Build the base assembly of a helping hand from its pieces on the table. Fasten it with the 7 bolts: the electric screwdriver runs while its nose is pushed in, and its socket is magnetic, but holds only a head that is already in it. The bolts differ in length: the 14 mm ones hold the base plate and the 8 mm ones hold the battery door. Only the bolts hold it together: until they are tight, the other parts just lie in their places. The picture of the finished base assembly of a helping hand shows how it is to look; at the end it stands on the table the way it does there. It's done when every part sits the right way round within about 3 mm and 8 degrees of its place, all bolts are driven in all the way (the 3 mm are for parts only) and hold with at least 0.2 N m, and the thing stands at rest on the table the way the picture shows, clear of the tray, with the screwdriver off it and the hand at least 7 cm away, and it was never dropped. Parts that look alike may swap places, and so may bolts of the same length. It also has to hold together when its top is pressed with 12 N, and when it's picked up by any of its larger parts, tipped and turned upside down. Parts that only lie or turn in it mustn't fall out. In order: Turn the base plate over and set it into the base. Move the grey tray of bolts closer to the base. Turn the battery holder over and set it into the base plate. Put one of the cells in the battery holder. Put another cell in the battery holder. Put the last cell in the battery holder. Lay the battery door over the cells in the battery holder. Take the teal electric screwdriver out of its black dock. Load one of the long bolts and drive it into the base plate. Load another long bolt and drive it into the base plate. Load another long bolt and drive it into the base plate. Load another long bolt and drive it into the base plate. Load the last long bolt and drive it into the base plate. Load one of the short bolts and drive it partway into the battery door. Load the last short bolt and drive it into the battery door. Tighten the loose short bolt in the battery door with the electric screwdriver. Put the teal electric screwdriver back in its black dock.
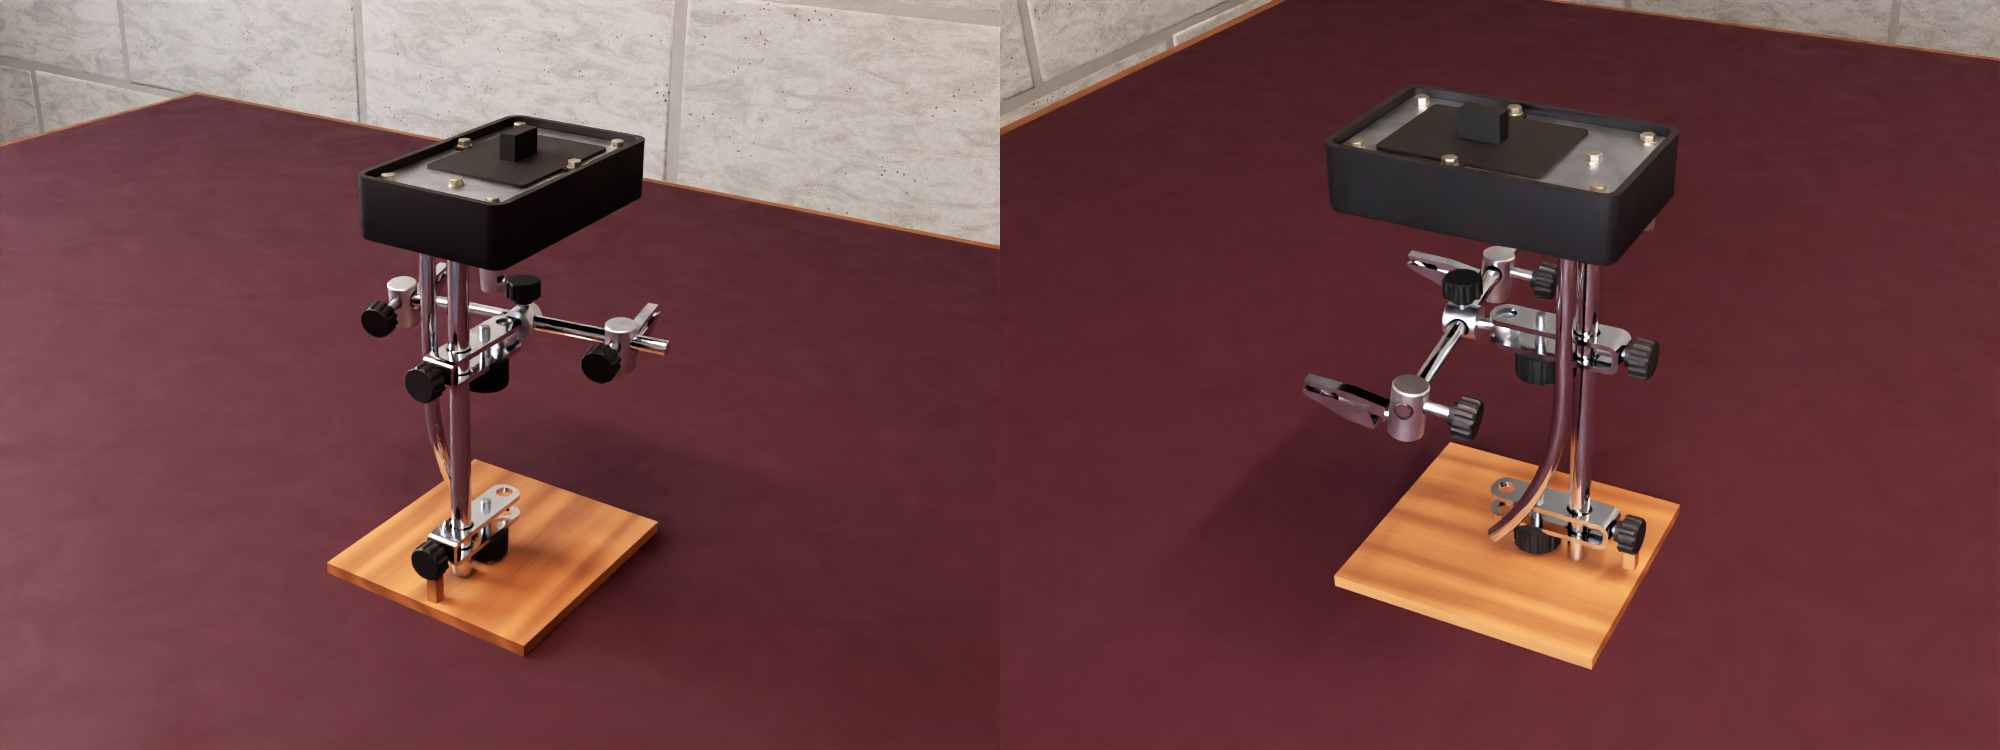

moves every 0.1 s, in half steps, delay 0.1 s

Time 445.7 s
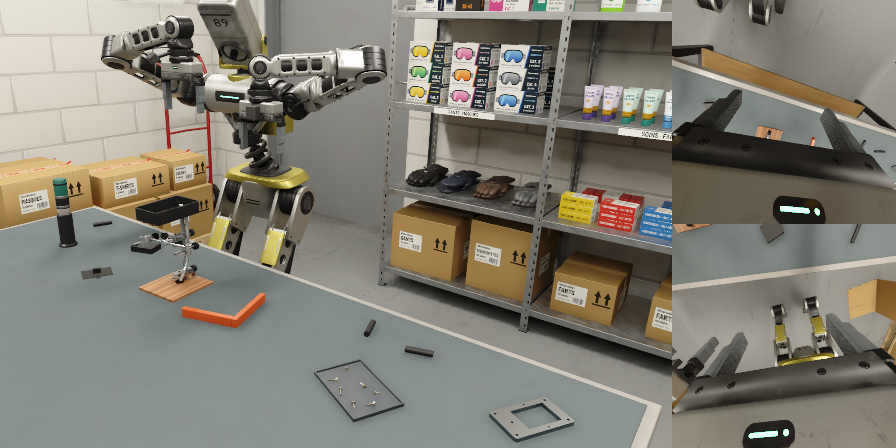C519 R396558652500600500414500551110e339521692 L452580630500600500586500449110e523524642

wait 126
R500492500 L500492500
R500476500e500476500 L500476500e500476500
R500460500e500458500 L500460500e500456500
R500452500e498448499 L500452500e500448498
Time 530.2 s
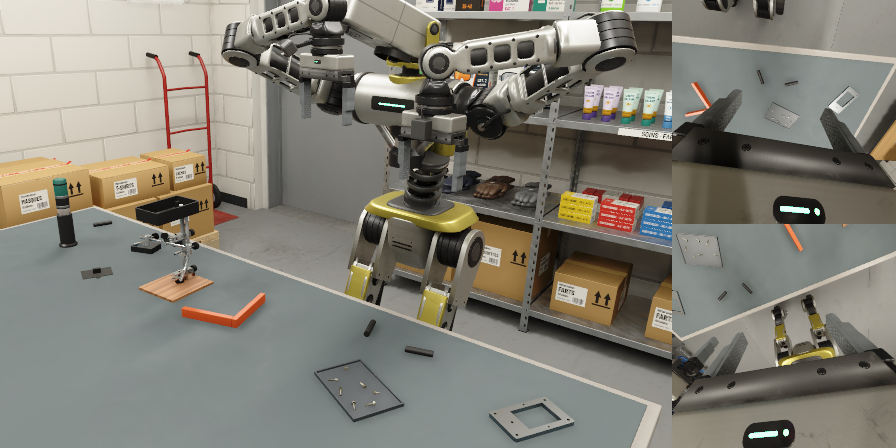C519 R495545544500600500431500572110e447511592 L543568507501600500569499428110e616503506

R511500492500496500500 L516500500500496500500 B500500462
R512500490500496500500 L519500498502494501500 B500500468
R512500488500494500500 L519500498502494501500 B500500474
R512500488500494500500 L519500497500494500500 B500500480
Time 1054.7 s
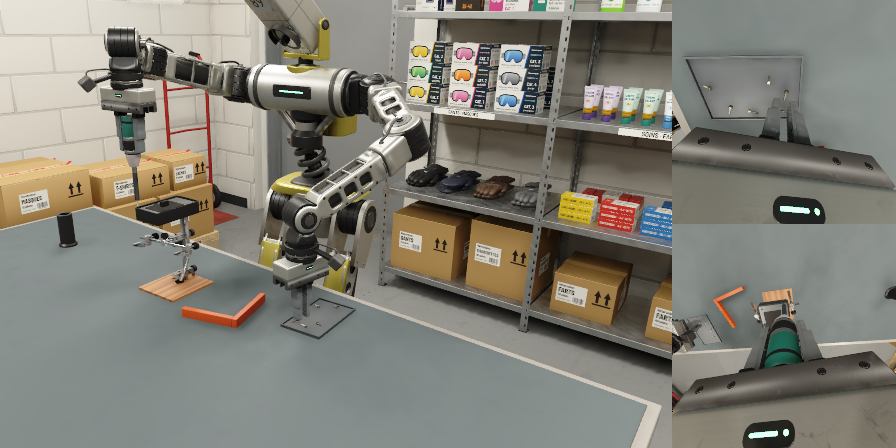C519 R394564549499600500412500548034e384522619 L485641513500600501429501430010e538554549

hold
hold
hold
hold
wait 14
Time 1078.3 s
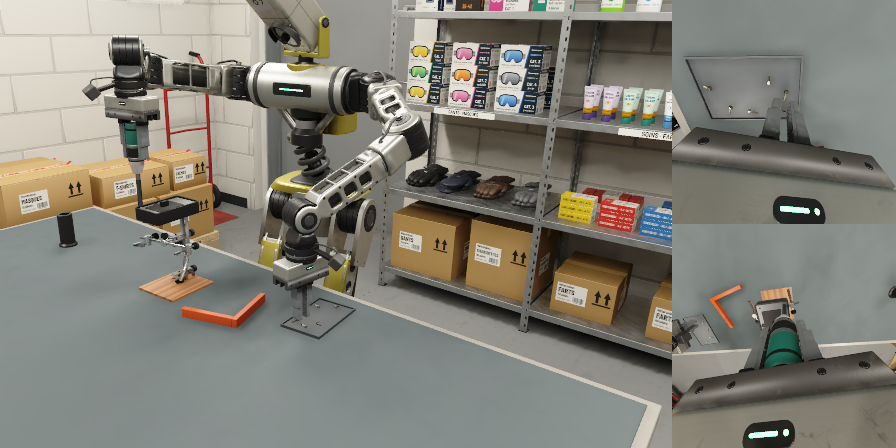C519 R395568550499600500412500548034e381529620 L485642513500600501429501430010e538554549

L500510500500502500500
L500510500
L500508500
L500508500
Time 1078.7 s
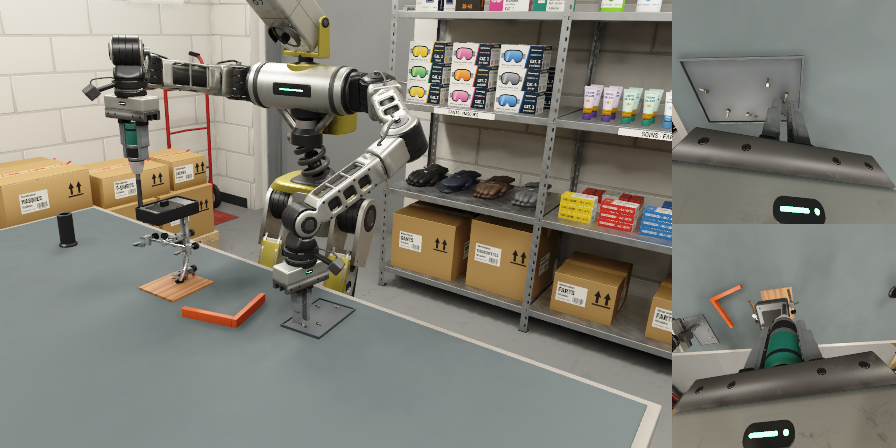C519 R395568550499600500412500548034e381529620 L485644513500600501428501430010e537555549

L500508500
L500510500
L500510500
L500510500
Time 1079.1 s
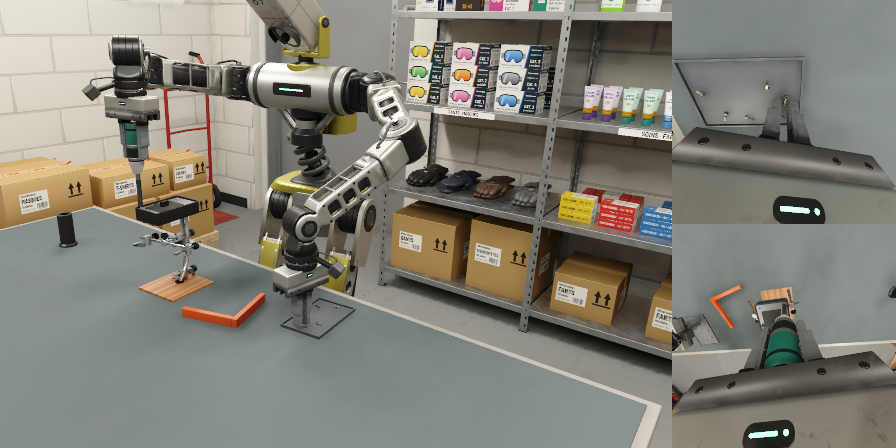C519 R395568550499600500412500548034e381529620 L485646513500600501428501430010e536556550

L500508500
L500500500
hold
hold
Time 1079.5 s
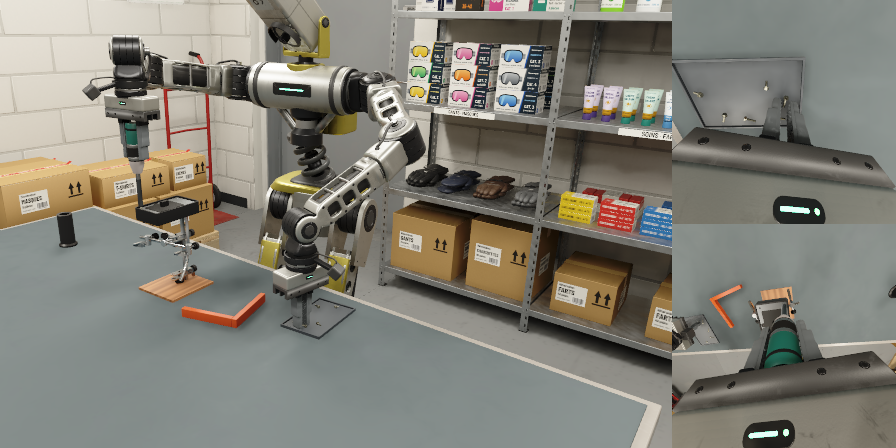C519 R395568550499600499412500548034e381529620 L485646513500600501428501430010e536557550

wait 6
L501500501500500500490
hold
hold
hold
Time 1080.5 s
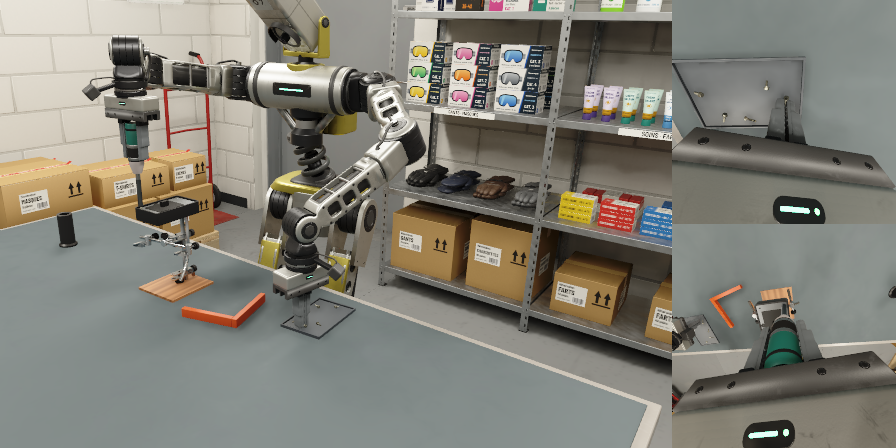C519 R395568550499600500412500548034e381529620 L485646513500600501428501430002e536557550

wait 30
L500498500
L500494500
R500496500 L497488503500506503500
R500494500 L495482509502514507500
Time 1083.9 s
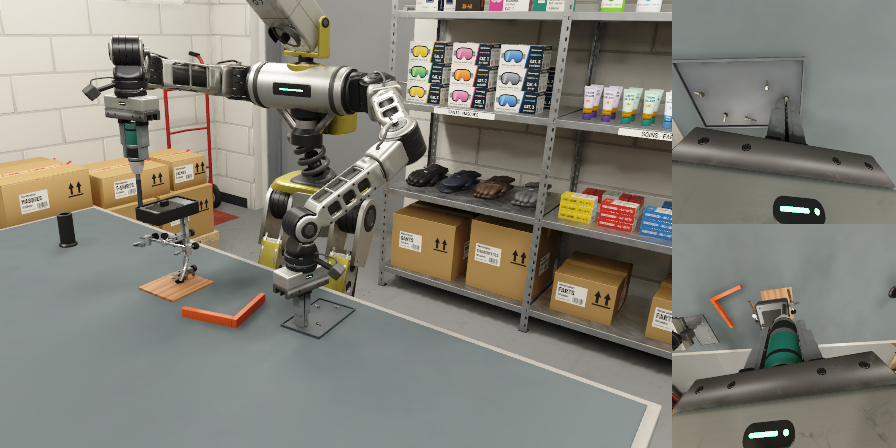C519 R395568550499600500412500548034e381529620 L485646513500600501428501430002e536556550

R501490501 L492478517503528514500
R503484500 L488476527503542523500
R510478501 L482476536503554528500
R521476504 L481478540502560532500
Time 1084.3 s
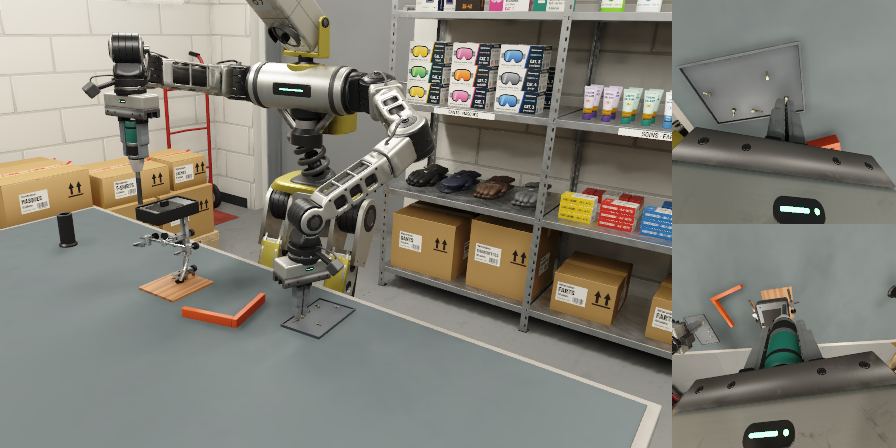C519 R395567550499600500412500548034e381528620 L483641516491600503416494446002e542555550

R540478508 L481480543501564537500
R557480510 L481480543497564538500
R571484513e513478495 L481478543492562540500
R581490517 L478476543488560541500
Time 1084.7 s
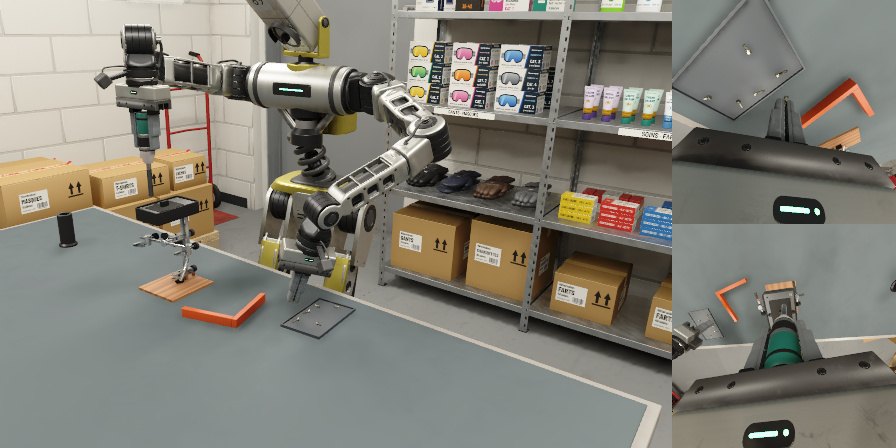C519 R402562552499600499412500548034e383526619 L479637525469594513405471488002e552556553

R584496517 L478476543485560544500
R585500515 L480476541483558544500
R584504514 L481476540478556546500
R585506515 L481476543475552546500
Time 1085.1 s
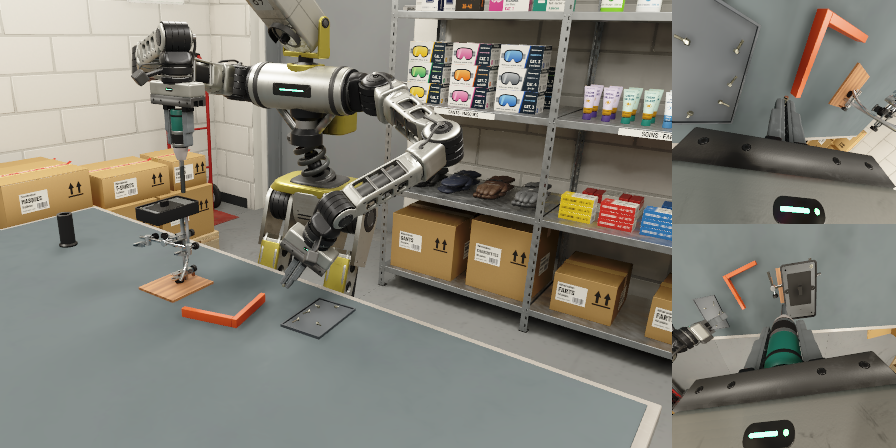C519 R420561555499600499412499548034e386523617 L475632534448583521423444531002e560559557

R584510517 L481476543473550549500
R582514515 L481476543470548549500
R581518514 L482476541466544550500
R581522514 L481474543464542552500
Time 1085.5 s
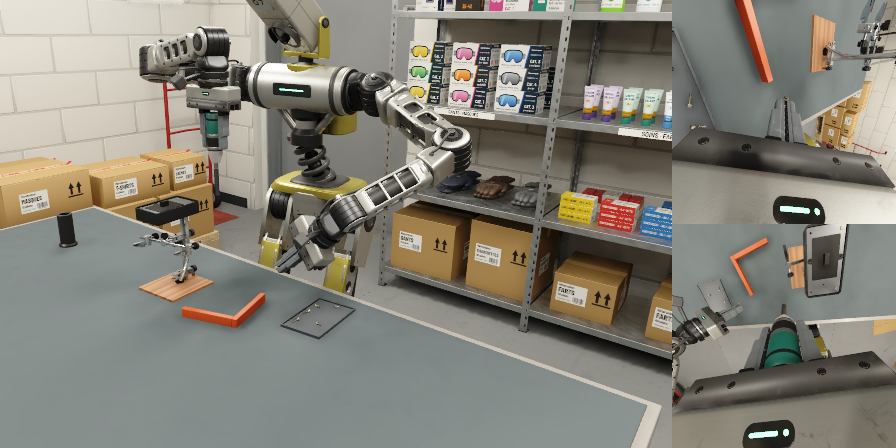C519 R438564558499600499412499548034e392524612 L471627543431567529463434565002e566563562

R578524514e539500479 L481474540463538553500
R577528513 L481472540460534553500
R564530511 L482472541459530555500
R550532509 L482474541456528555500
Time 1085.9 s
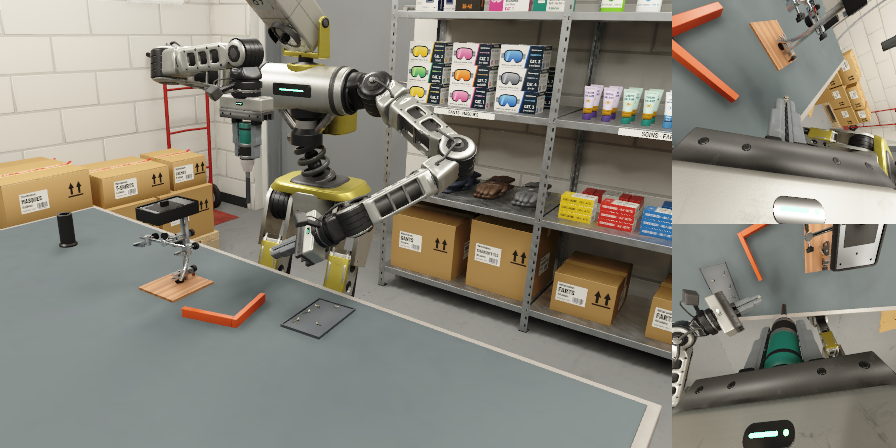C519 R454569561499600499412499548034e401524608 L466621552418546535507449586002e569569567

R533532506 L484476540457524553500
R518528504 L487476534461518546500e502528521
R506522503 L491482527470512537500
R500514500 L493488519478508526500
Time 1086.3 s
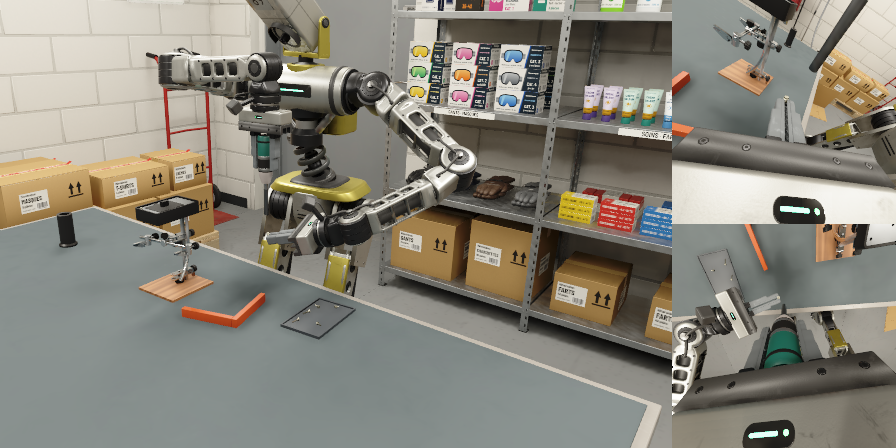C519 R462576562499600499412500548034e405528605 L463616560411525538536485592002e571576573

R499508499 L496494510488506516500
R500502500
hold
L500500500
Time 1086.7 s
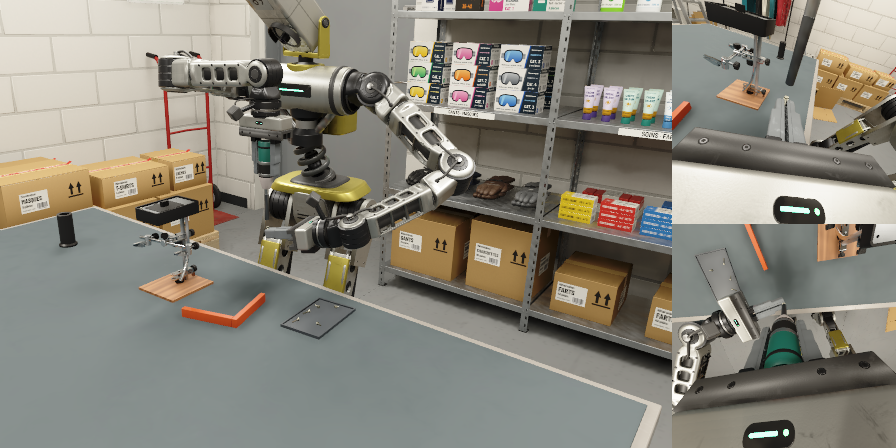C519 R462579562499600499412500548034e405529605 L462614563410517540541500591002e570579575

hold
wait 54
R500504500
R503512500
R503516500
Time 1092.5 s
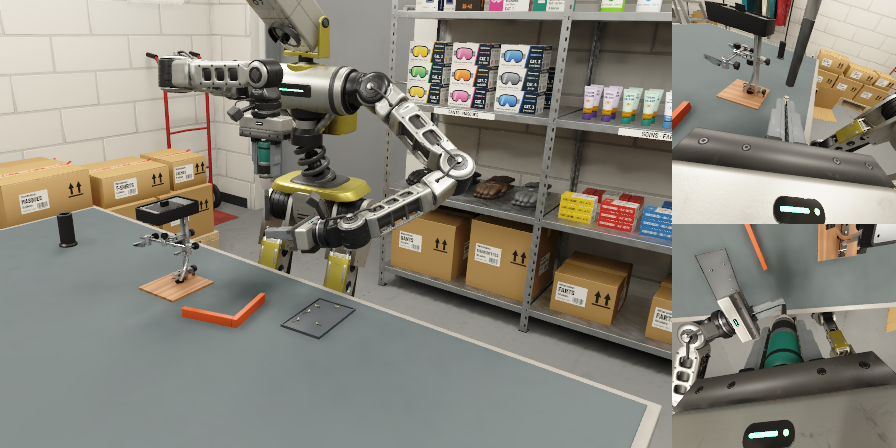C519 R462580562499600499412500548034e405529605 L462614563410517540541500591002e570579575

R501514501
R500512500
R499510499
R499506499
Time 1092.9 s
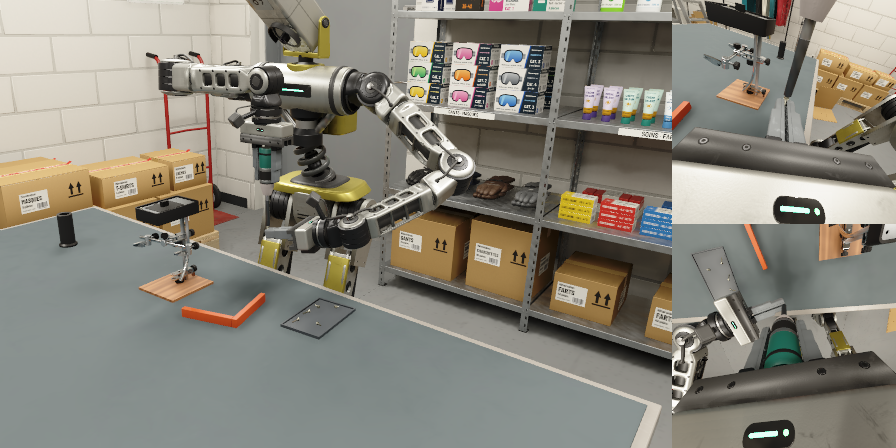C519 R463583562499600499412500548034e405531605 L462614563410517540541500591002e570579575

R499502499
hold
R501500499
R503498500
